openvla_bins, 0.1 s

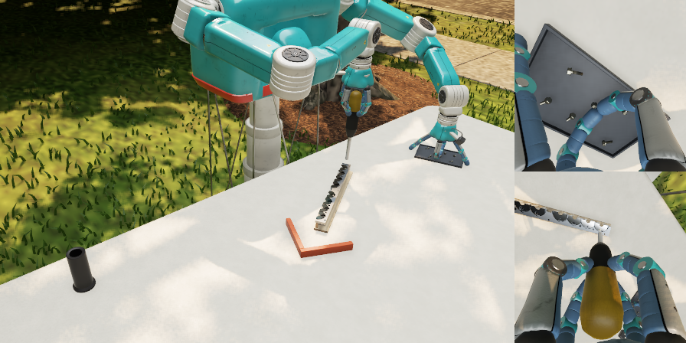R 272 -173 1250, 0 85 53, 79 -32 52, 26, tips 0 -19 123, 20 0 122, 0 21 123, -19 0 123. L 596 -48 1466, -1 85 53, -56 43 -70, 0, tips 0 5 111, 90 0 114, 0 -6 111, -90 0 114. Base. Camera 734, 0 -85 -53

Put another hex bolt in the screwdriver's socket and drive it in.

128 128 128 128 128 128 23 128 128 128 128 128 128 128 128 128 128 128 128 128 128 128 128 128 128 0 128 128 128 127 128 129 128 129 127 129 128 129 128 128 128
